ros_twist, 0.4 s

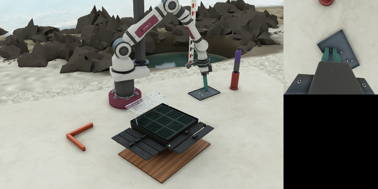R 35 447 16, 6 16 -99, 94 -34 0, 12. Camera 1349 -300 773, -85 24 -47, 29 96 -3

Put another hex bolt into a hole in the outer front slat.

twist: {linear: {x: 0.000, y: 0.000, z: -0.002}, angular: {x: 0.00, y: 0.00, z: 0.00}}
gripper: {position: 0.009}
